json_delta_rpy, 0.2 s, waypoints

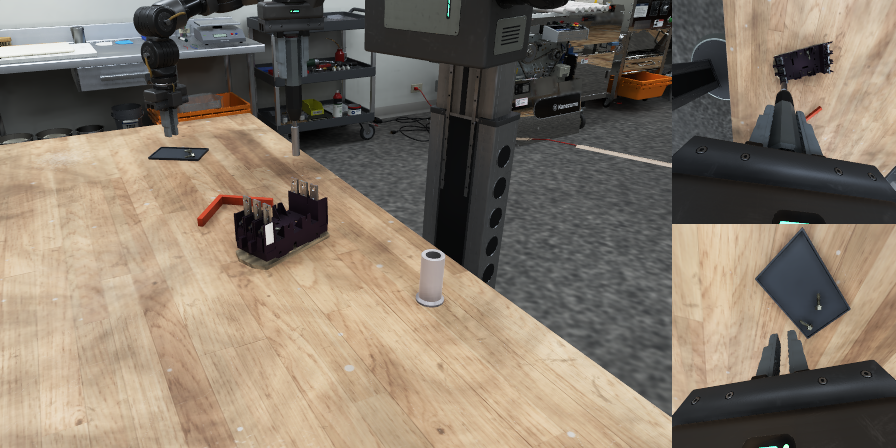R 489 -567 88, 0 1 -100, -98 -22 0, 12. L 506 1 334, 1 1 -100, 94 -35 0, 29. Base. Camera 1172 835 540, -61 -66 -44, -73 68 -1

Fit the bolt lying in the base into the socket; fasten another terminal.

{"right": {"position": {"x": 20.6, "y": 21.5, "z": 1.9}, "rotation": {"roll": -0.4, "pitch": 0.4, "yaw": 1.8}}, "left": {"position": {"x": 1.0, "y": 23.3, "z": 0.6}, "rotation": {"roll": -0.3, "pitch": 0.4, "yaw": 1.8}, "grip": 0.00}, "base": {"forward": 0.0, "left": 0.0, "turn_left": 3.9}}
